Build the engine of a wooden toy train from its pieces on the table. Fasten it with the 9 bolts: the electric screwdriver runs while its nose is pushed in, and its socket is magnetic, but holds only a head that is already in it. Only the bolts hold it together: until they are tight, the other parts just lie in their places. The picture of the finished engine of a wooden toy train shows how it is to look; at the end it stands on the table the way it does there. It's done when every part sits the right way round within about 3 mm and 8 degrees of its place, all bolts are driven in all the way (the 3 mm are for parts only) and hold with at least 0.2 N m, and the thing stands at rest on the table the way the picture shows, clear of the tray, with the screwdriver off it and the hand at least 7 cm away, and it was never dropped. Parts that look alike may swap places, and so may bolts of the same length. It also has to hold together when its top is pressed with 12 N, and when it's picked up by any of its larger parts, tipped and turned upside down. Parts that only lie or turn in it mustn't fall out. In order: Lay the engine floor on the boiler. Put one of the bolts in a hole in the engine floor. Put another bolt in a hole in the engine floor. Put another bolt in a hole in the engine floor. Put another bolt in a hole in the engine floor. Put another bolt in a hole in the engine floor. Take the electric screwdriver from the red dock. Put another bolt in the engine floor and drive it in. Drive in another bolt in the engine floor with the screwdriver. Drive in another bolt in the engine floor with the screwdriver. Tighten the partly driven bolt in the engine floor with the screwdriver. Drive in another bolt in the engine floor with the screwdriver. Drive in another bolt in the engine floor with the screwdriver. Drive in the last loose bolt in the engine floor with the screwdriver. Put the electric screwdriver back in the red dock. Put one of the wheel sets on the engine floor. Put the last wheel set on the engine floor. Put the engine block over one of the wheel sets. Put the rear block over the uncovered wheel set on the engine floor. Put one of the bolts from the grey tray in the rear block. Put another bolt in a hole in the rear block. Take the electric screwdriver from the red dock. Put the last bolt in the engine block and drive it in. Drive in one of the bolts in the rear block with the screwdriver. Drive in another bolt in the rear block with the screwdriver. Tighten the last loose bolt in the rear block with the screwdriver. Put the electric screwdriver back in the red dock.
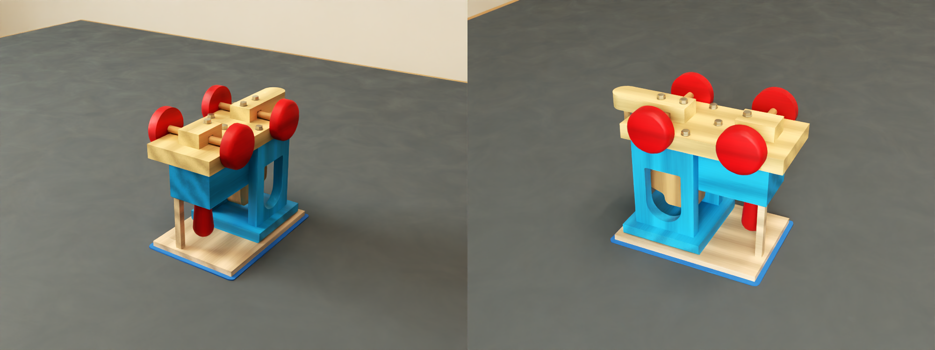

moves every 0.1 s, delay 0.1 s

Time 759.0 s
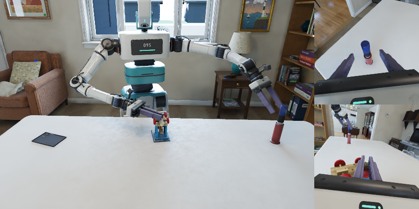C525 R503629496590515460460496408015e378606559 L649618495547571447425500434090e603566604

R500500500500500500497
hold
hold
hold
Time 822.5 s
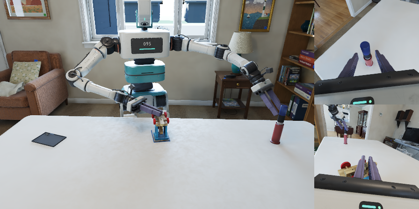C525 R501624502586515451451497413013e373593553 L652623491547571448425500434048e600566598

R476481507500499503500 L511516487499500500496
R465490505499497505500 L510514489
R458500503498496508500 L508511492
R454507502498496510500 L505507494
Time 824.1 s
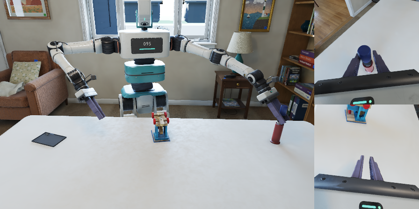C525 R421635503553578468483473405020e343558580 L657630485547571447425500434044e591570587

R446508499507504518503
R445509500508506517500
R445509500508507516500
R446509500508509515500
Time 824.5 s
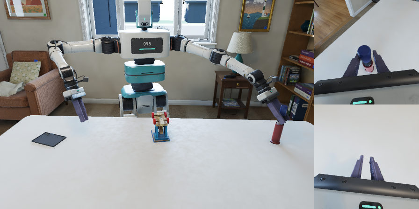C525 R394640503525593475481479404023e342557583 L657630485547571447425500434044e591570587

R447508500509512513504
R447509499509515510500
R447509498509518508500
R448510500509522506500
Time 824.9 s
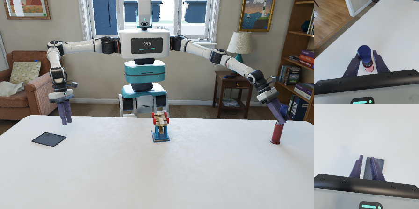C525 R373643502508598484466487407027e342557581 L657630485547571447425500434044e591570587

R450511501509525503500
R454512501508527501500
R461513500507525500504
R473518500505518500500
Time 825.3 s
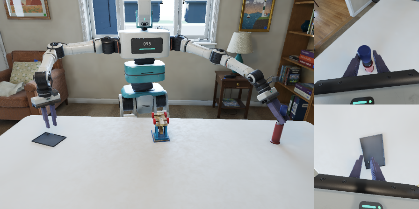C525 R350649502501600497431498428027e345560576 L657630485547571447425500434044e591570587

R484522501503511501500
R493520501
R498514500500501501497
R500506499
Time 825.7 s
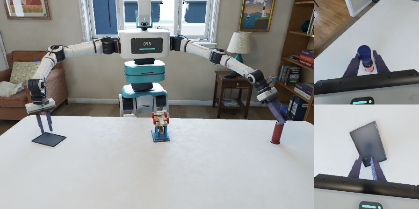C525 R346657502500600500424500435031e346563572 L657630485547571447425500434044e591570587

hold
hold
R500500500
hold
hold
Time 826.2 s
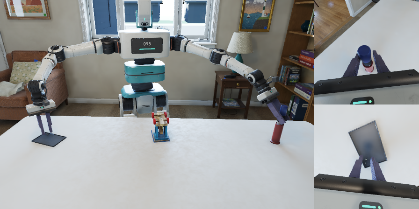C525 R346657502500600500424500435028e346563572 L657630485547571447425500434044e591570587

hold
hold
hold
L500500500500500500460
L500500500500500500460
L500500500500500500460
L500500500500500500466
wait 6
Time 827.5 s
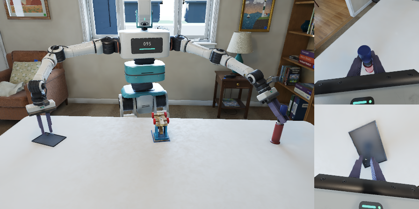C525 R346657502500600500424500435028e346563572 L657630486547571447425500434030e591570587

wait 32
R500500500500500500495
R500501501
R499501502500500500486
R499501503
R499501503500500499491
R499502503
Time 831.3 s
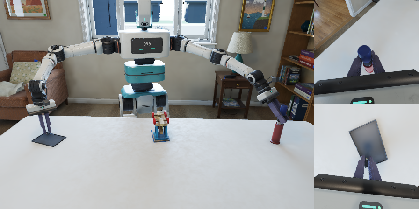C525 R346658503500600500424500435003e346563573 L657630486547571447425500434030e591570587

R498502504500500500495
R499503503
R499505502
R500506501
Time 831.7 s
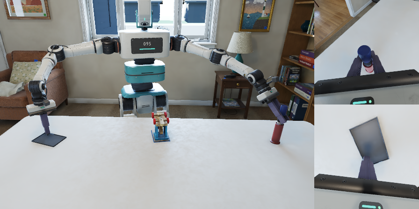C525 R345659504500600500424500435000e346563574 L657630486547571447425500434030e591570587

R500506500
R499505498
R498503496
R497502495
